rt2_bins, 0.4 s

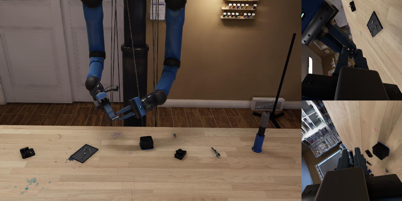R 469 -89 156, 75 51 -42, -49 0 -87, 15. L 455 -58 155, 41 -88 -25, 35 41 -84, 19. Base. Camera 1616 54 877, -88 3 -48, 2 100 3

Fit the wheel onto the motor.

0 108 111 139 116 128 134 213 128 145 125 161 106 108 255 128 128 128
